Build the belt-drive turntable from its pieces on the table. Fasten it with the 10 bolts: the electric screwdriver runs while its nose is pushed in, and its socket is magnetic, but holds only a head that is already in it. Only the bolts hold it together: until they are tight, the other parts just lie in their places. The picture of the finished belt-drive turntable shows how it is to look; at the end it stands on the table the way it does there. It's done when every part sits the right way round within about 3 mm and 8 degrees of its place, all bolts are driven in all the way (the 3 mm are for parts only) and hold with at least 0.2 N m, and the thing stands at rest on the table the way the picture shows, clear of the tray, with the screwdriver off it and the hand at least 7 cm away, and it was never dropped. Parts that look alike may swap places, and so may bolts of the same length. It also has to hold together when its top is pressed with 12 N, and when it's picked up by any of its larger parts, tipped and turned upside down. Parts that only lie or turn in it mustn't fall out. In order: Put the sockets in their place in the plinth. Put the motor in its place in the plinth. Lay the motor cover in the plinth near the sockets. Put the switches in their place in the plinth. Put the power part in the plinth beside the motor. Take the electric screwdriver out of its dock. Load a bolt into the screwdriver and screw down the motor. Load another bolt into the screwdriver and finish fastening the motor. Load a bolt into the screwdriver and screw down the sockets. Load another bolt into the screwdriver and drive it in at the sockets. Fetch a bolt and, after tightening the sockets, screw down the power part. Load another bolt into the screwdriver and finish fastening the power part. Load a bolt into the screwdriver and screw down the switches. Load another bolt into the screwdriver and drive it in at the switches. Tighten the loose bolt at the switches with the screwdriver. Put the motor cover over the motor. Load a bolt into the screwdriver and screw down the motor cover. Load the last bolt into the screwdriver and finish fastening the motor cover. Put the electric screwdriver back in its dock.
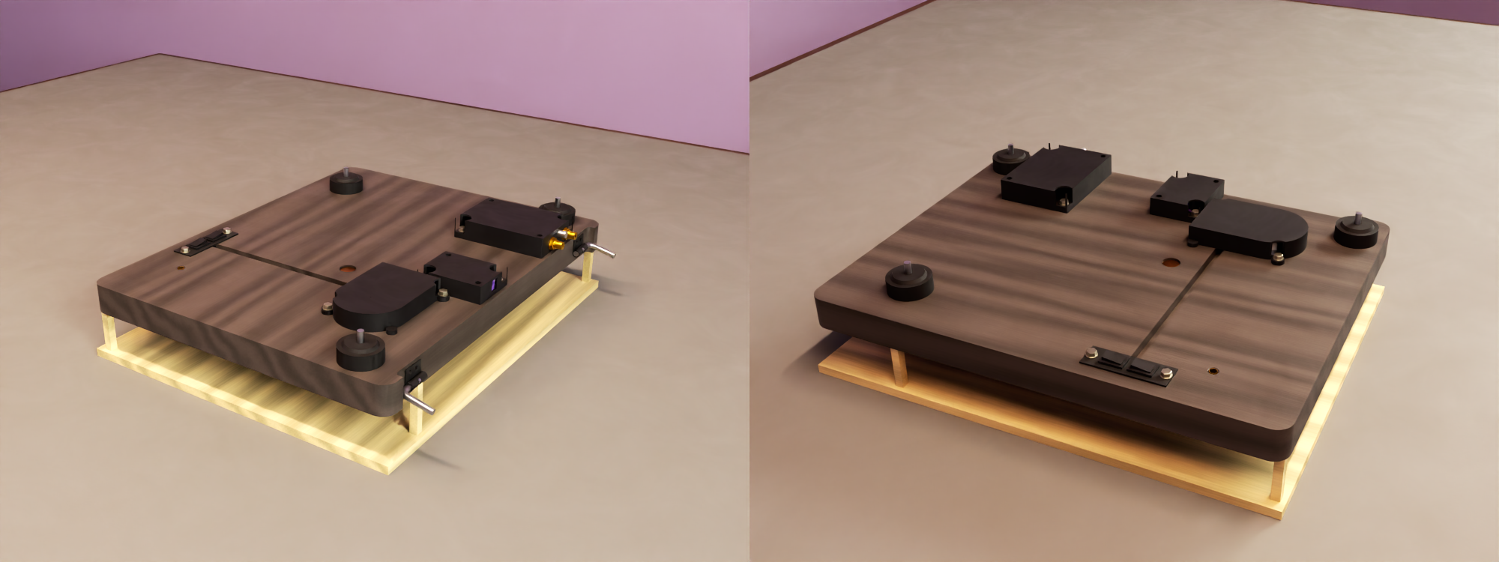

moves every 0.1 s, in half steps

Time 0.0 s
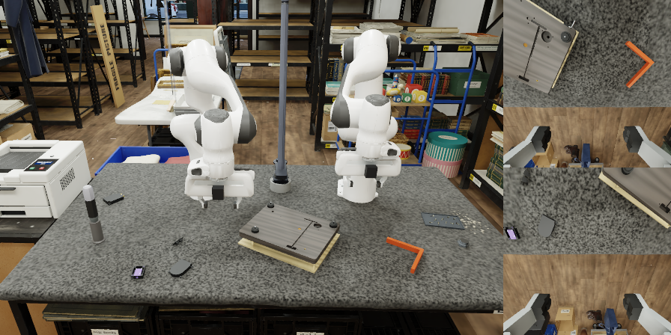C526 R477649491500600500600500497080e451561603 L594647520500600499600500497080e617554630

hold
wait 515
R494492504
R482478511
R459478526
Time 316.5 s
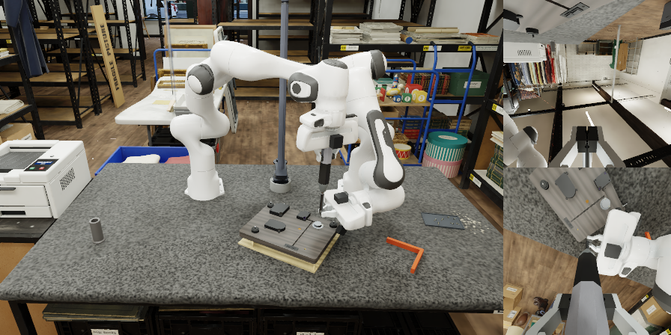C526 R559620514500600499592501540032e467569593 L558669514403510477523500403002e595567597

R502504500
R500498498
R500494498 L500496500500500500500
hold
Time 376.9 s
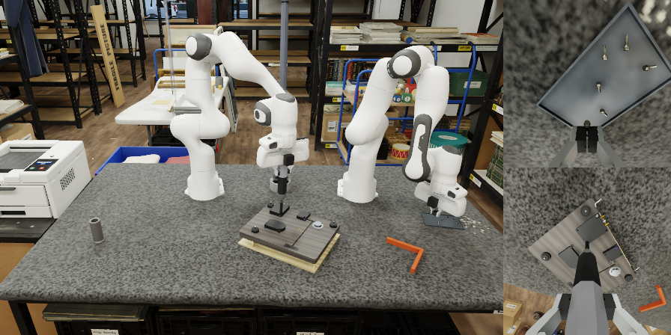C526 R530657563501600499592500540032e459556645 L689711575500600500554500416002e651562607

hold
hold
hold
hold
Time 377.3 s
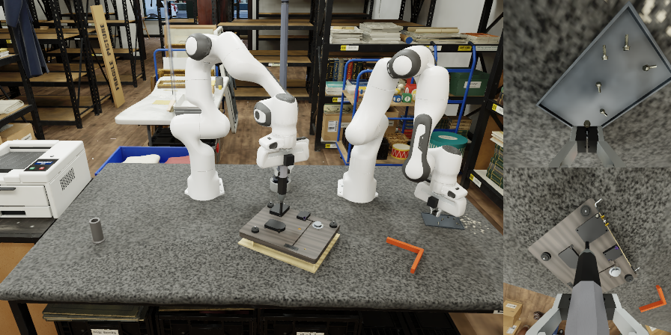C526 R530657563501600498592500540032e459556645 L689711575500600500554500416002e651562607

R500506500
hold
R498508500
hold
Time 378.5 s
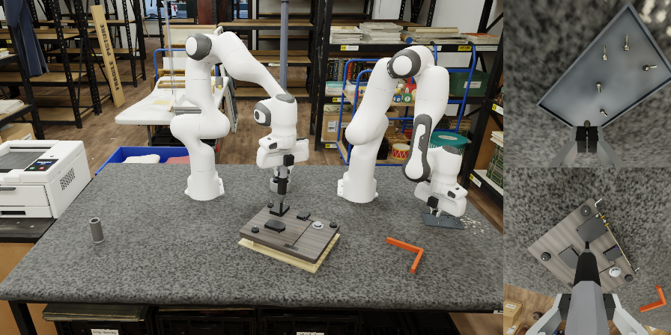C526 R530657562501600499592500540032e459556645 L689711575500600500554500416002e651562607

hold
hold
hold
hold
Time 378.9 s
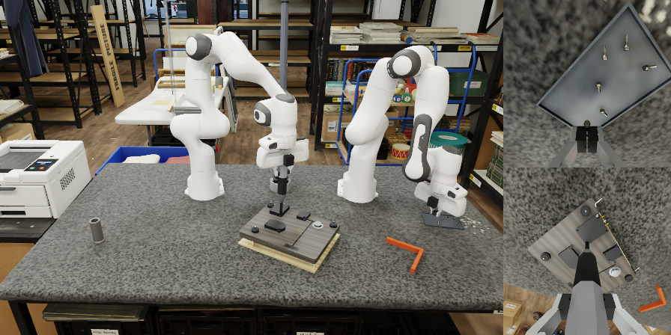C526 R530657562501600499592500540032e459556645 L689711575500600500554500416002e651562607

hold
hold
hold
hold
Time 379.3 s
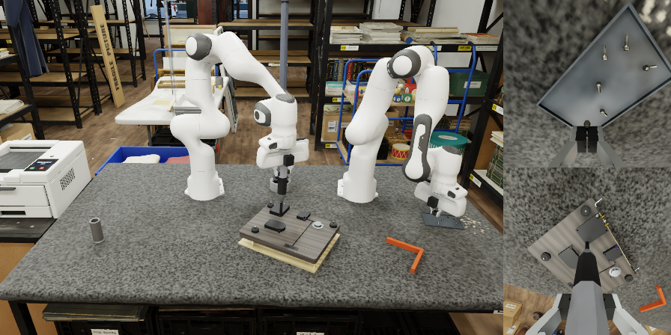C526 R530657562501600499592500540032e459556645 L689711575500600500554500416002e651562607

R498506498
R498498498
R498486500
R500470506
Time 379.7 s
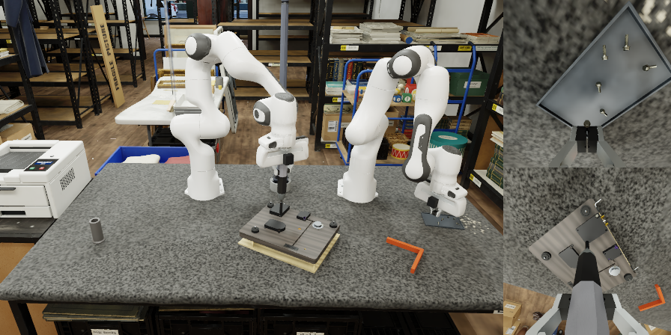C526 R530656562501600499592499540032e458556646 L689711575500600500554500416002e651562607

R501452512
R498446536
R495454562500500500500
R493472572
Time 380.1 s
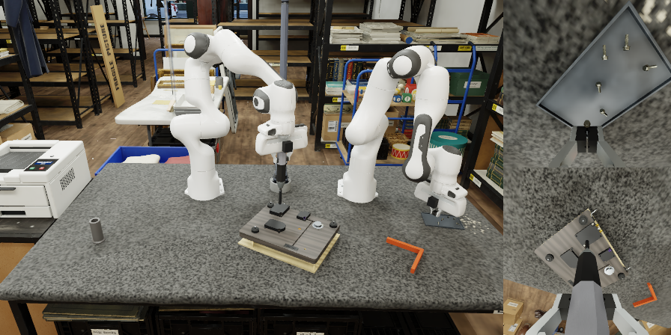C526 R529646572501600498592500540032e455558657 L689711575499600500554500416002e651562607

R495486566
R496496552e484516547
R502496538
R503496520
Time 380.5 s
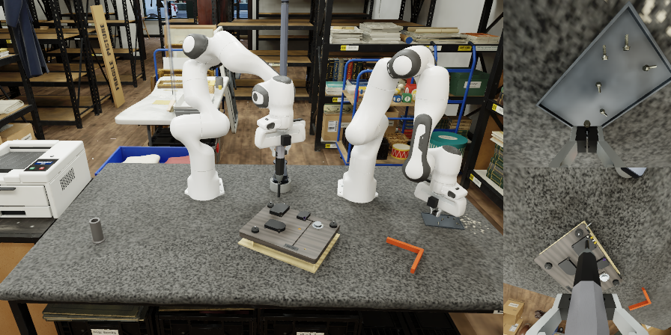C526 R528646582501600498592500540032e451561668 L689711575500600500554500416002e651562607

R500496508
hold
hold
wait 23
R500506500
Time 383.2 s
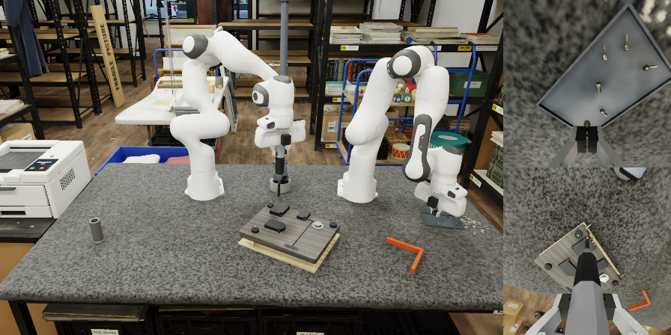C526 R528645582501600498592500540032e450562669 L689711575500600500554500416002e651562607

R500516502
R500522504
R500520502
R500516500
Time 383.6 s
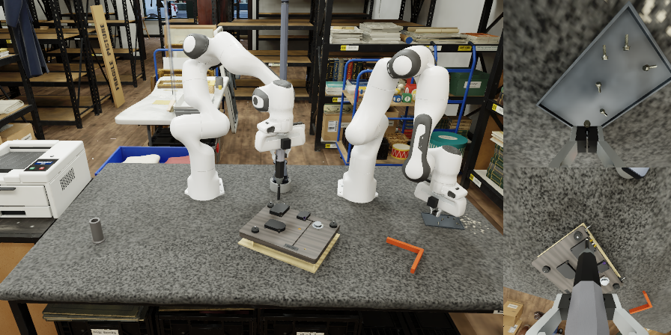C526 R528650582501600498592500540032e451561667 L689711575500600500554500416002e651562607

R500514500
R500510500
R500506500
R500506500
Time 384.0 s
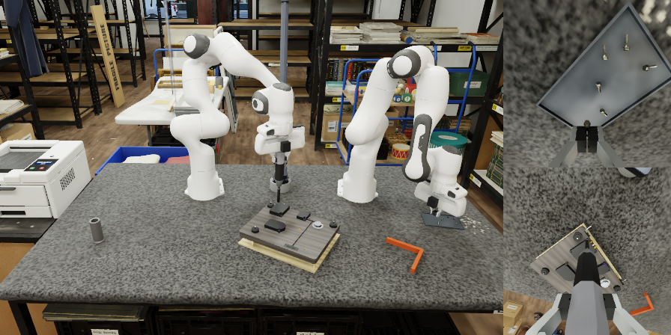C526 R528653582501600498592500540032e452561666 L689711575500600500554500416002e651562607

R500506500
R500506500
hold
R502502500
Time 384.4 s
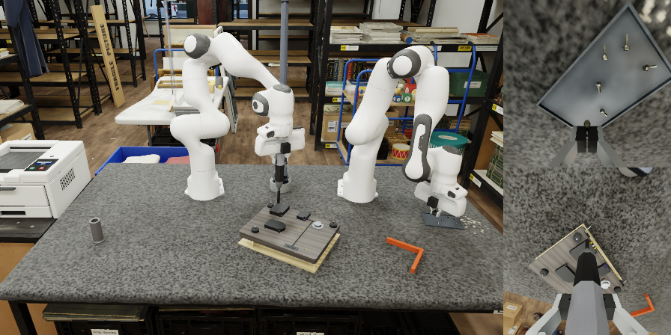C526 R529654582501600498592500540032e452560666 L689711575500600500554500416002e651562607

R502502498
R500502498
hold
R500500500
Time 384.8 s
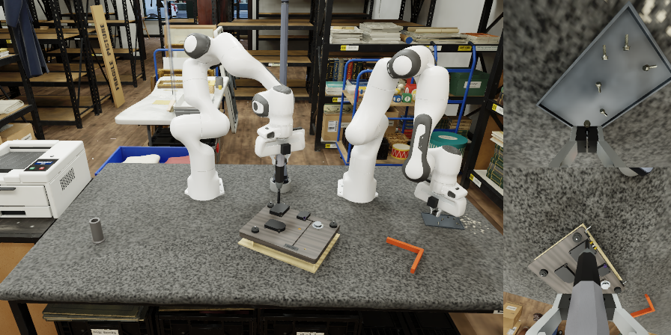C526 R529655582501600498592500540032e452560665 L689711575500600500554500416002e651562607

R500500500
hold
hold
hold
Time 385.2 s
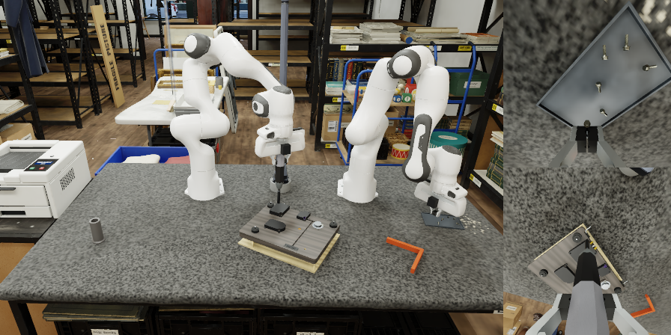C526 R529655582501600498592500540032e452560665 L689711575500600500554500416002e651562607

hold
hold
hold
hold
